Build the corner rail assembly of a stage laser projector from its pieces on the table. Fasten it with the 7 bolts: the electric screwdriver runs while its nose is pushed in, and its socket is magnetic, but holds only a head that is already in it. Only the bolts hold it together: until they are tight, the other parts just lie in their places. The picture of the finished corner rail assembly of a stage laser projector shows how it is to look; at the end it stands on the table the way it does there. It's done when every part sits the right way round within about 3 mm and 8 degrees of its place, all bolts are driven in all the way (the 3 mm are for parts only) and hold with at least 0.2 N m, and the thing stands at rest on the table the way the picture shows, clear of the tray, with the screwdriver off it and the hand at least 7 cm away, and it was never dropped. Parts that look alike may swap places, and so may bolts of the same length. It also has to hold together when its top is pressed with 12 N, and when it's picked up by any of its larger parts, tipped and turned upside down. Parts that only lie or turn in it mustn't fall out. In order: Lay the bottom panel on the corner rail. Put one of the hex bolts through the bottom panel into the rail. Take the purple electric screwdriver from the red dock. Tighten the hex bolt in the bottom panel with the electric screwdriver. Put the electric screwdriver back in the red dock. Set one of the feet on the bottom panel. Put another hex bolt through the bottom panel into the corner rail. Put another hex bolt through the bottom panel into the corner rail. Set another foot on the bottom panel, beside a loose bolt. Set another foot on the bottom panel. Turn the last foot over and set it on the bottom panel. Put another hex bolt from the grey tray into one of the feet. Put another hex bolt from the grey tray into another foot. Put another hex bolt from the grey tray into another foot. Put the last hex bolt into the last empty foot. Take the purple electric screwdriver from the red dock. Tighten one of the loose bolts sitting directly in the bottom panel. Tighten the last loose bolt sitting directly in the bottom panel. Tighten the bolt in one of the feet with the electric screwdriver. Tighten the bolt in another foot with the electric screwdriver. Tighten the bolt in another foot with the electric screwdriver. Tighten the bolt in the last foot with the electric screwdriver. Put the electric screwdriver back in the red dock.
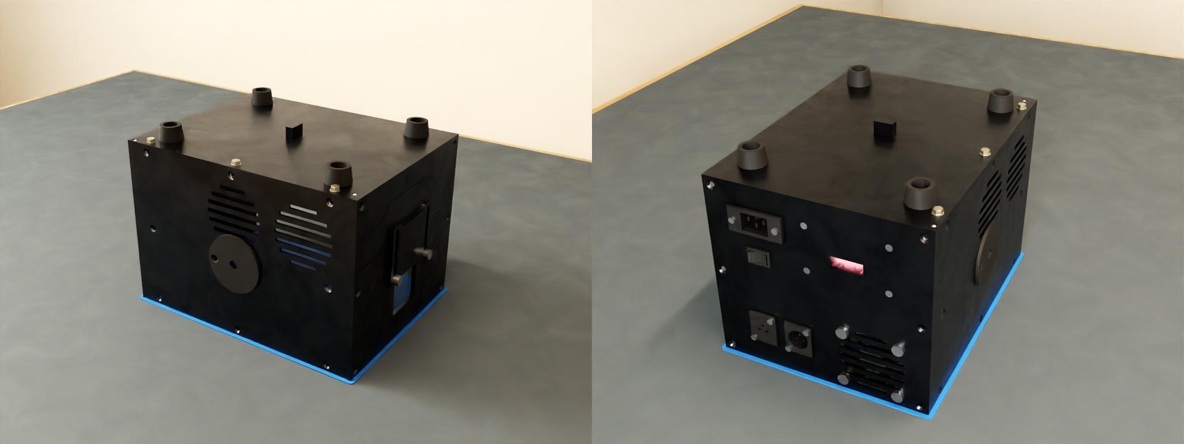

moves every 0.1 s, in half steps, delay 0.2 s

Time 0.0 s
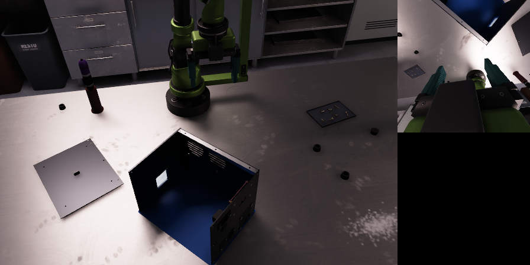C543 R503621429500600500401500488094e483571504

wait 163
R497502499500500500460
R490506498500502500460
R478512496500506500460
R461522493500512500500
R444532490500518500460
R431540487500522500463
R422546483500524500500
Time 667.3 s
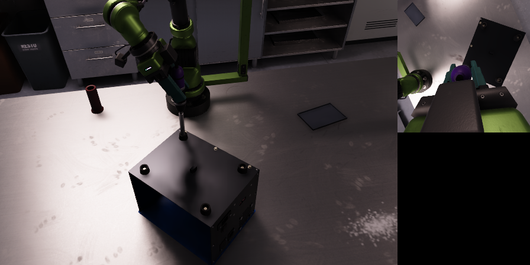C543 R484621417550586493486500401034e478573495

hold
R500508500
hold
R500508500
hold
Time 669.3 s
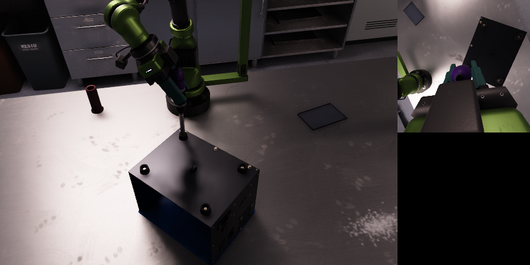C543 R484622417550587493486500401034e478573496

hold
hold
hold
hold
hold
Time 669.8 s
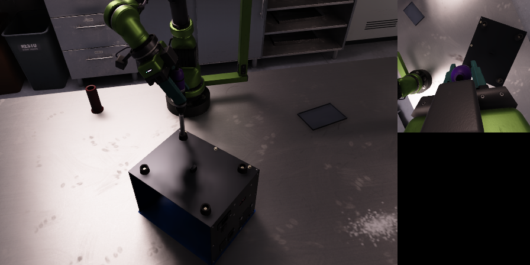C543 R484623417550586493486500401034e478573496

hold
hold
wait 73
R500504500
R500502500
R502496499
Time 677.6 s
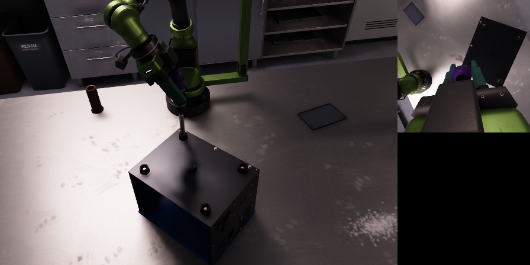C543 R484623417550586493486500401035e478573496

R502488499
R500474500
R495462503500504500500
R480468510500516500500
R465476520500528500500
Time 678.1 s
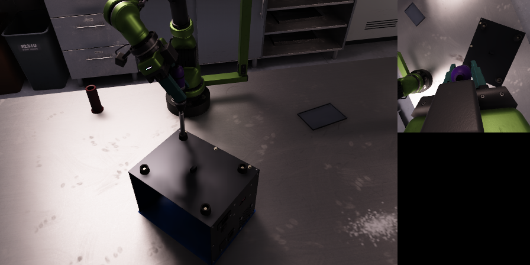C543 R484619417550586493486500401035e478573495

R445484529499540498500
R431490537500550500500
R426492539500554500500
R427492541502554499500
R427494541502554499500
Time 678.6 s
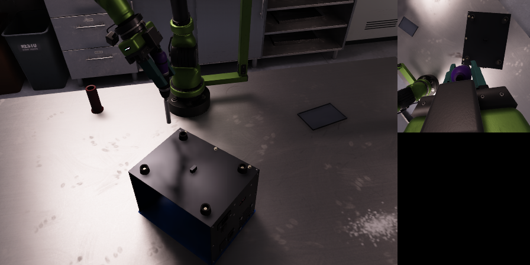C543 R473614423546586479457500410035e478571506

R425496542501554502500e505504555
R426494544501554502500
R430494544500554500500
R428496545500554500500
R429496546500554500500
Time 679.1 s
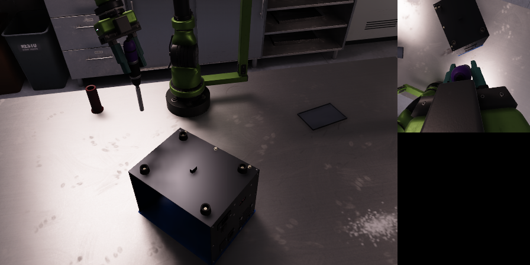C543 R452612435529586459418501443035e480572522

R429500551500550500500
R430504557501546502500
R432510561500544500500
R434514564500542500500
R441518570500538500500
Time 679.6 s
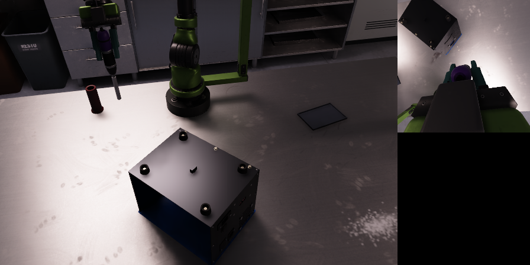C543 R433613449507586450401501488035e485574531

R443522573500534500500
R444526575501530502500
R445532577501528502500
R445532579500528500500
R445528579500528500500
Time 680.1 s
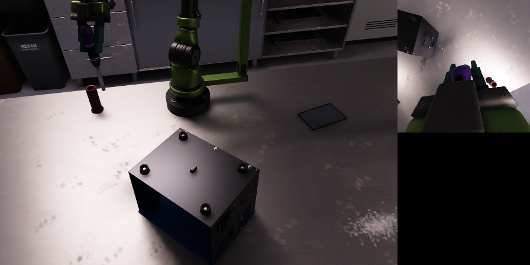C543 R416618468489586451403501523035e490575535

R446528580502528499500
R445530581502528499500
R445530583500528500500
R452532578501526502500e487492475
R462540559501520502500
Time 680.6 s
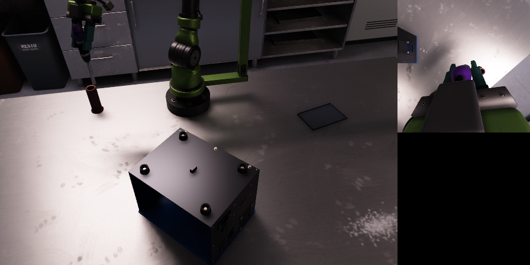C543 R401627490477586455412501548035e490575533

R475548539500512500500
R487552518500506500500
R496556504
R500564500
R501568502
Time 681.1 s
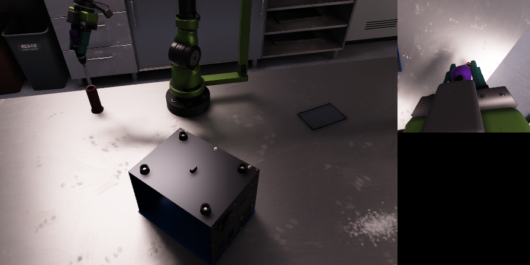C543 R392639504469586459421501561035e485573528

R500566500
R500562500
R502554499
R500544500
R498532501
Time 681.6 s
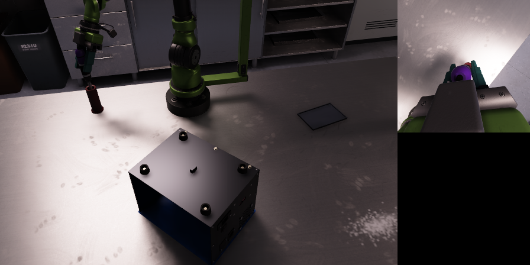C543 R392657504469586460421501562035e478572520

R497522504
R498514501
R500510500
R502506499
hold
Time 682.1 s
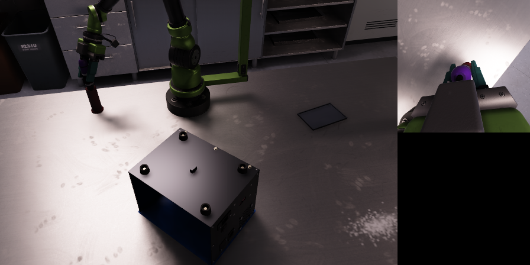C543 R391666504469586460421500562035e469572504

hold
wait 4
R502502499499500498535
hold
hold
hold
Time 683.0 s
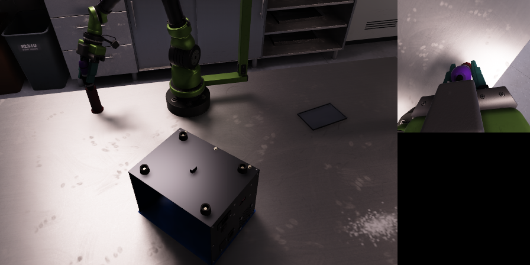C543 R391667504468586460421500562035e468573503

hold
hold
hold
hold
hold
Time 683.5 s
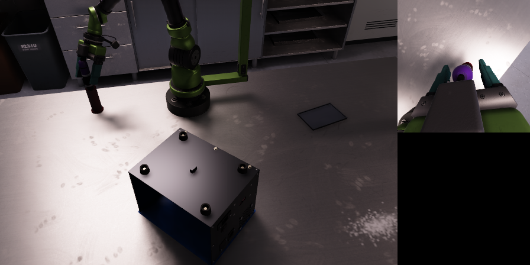C543 R392667504469586460421501562070e468573503

R502496504
R504490507
R510476511
R517462516e565494622
R517450521
R516440528
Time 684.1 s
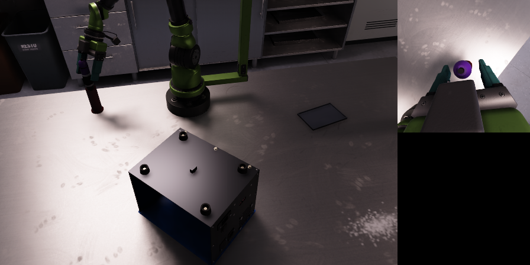C543 R393663506469586460421501562070e472572509

R515448526
R513466516
R506484508
hold
hold
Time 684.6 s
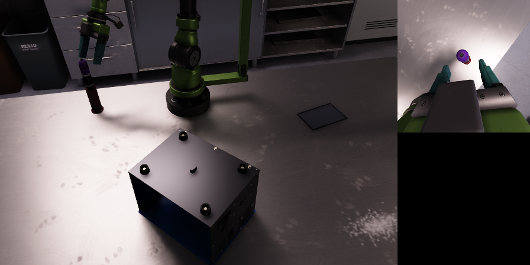C543 R397651512469586460421501562070e487573530

hold
R500500500
hold
hold
hold
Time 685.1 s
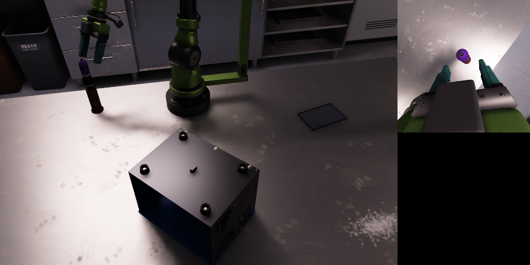C543 R397651512469586460421501562070e488574530

hold
hold
hold
hold
hold
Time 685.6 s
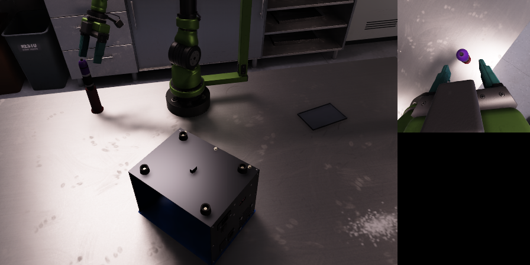C543 R397651512469586460421501562070e487574530

done
